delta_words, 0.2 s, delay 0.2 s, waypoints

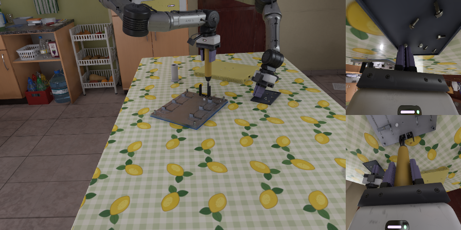R 140 372 1240, 1 100 0, -75 1 66, 31. L 368 550 1206, -37 90 -21, 48 0 -88, 2. Base. Camera 571, -3 47 88, 100 6 0

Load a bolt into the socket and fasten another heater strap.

R left 2 down 4 tipaway 0 close 31 L up 15 tipaway 0 close 1 B499500500
